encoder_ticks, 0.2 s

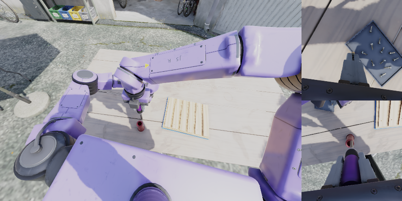R joints 135 -3 73 103 111 78 63, 303 113 1056, 0 0 -100, 7 -100 0, 31. L joints 80 28 72 89 -64 -111 35, 460 165 805, -16 36 -92, 91 40 0, 2. Torso joints 768. Base. Camera 115 16 1468, 49 11 -86, 22 -97 0
3584,2010,2874,3221,3315,2939,2767,31,2957,2361,2872,3060,1321,787,2441,2,768,0,0,2048

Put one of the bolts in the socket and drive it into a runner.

3565,2054,2827,3201,3297,2953,2689,21,2970,2309,2852,2982,1425,746,2554,0,767,0,0,2048
